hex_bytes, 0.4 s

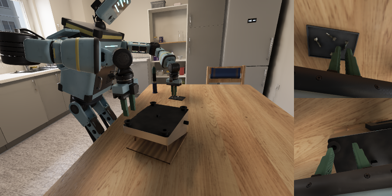R -88 245 549, 2 100 4, 45 -5 89, 42. L 192 384 1132, 0 100 0, -79 0 61, 11. Base. Camera 419, -2 34 94, 100 7 0

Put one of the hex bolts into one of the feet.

8369B076173E7EE4759F37E58298A57FF7FE81AE56800800800
